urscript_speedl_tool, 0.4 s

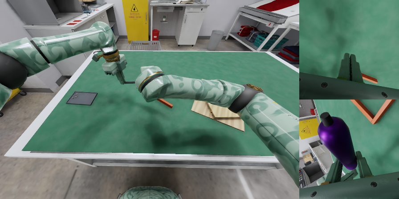R -17 295 358, -13 60 79, 9 80 -59, 31. L -142 339 413, 15 99 -6, 41 -1 91, 2. Base. Head 0 50. Camera 456, 0 76 65, 100 0 0

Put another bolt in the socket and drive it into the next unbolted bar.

speedl(in_tool([-0.004, -0.001, 0.004, 0.00, 0.00, 0.00]), a=5) # right
rq_move(254) # right
speedl(in_tool([-0.001, 0.000, 0.003, 0.00, -0.01, 0.00]), a=5) # left
rq_move(237) # left
set_base([0.000, 0.000, 0.000])
set_head([0.00, 0.00])
